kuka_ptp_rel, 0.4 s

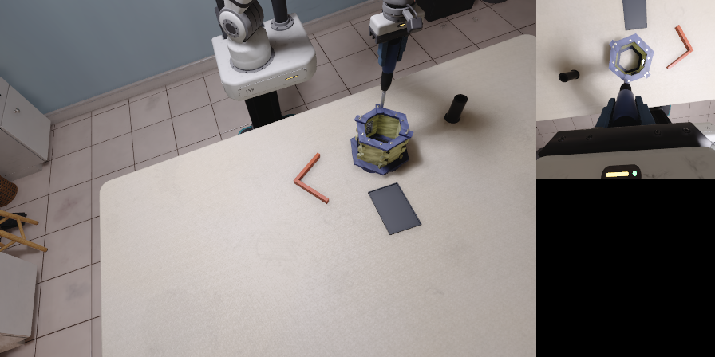R joints -42 17 102 -2 60 43, 431 329 323, 3 -1 -100, 1 -100 1, 34. Torso joints 514. Base. Camera 1062 -42 937, -53 -2 -85, 23 96 -17

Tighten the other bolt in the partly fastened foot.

PTP_REL {A1 -3.25, A2 1.84, A3 -2.59, A4 -4.50, A5 3.06, A6 5.18}
GRIP(19.7)
